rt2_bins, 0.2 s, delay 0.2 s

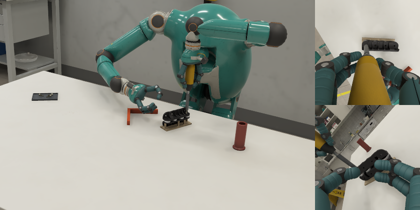R 495 -39 83, 26 96 -7, 69 -24 -68, 22, tips 0 -20 129, 12 19 131, -12 19 131. L 455 76 175, 4 -1 -100, 88 -47 3, 23, tips 0 21 145, 12 -18 146, -12 -19 146. Base. Camera 2035 654 772, -84 -38 -38, -43 90 5

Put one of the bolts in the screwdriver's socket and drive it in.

0 128 128 128 128 128 128 211 128 128 128 128 128 128 128 128 128 128 129 125 128 128 128 240 128 128 128 128 128 128 128 128 128 128 128 128
